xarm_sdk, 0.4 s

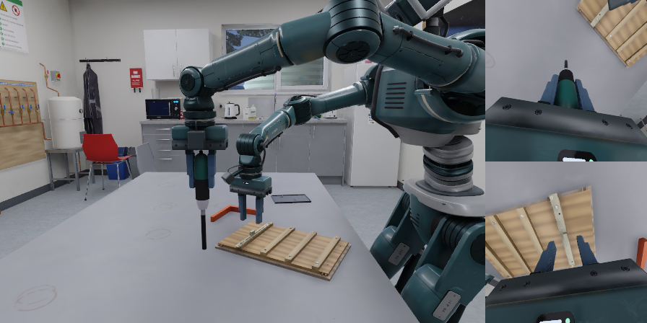R 496 52 78, -1 -1 -100, 89 -46 0, 41. L 591 250 232, 0 0 -100, -100 1 0, 30. Base. Camera 451 899 404, 8 -98 -19, -100 -8 -1
right.set_servo_cartesian([496.0, 51.6, 77.7, -179.8, 0.7, 62.6])
right.set_gripper_position(313)
left.set_servo_cartesian([590.8, 250.0, 232.5, 179.9, 0.3, -90.4])
left.set_gripper_position(234)
base.move(0.0, 0.0, 0.0)

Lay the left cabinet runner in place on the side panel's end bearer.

right.set_servo_cartesian([505.3, 68.0, 137.7, -179.8, 0.7, 62.7])
left.set_servo_cartesian([590.6, 250.0, 233.4, 180.0, 0.3, -90.4])
left.set_gripper_position(0)
base.move(0.1, 0.1, 0.0)
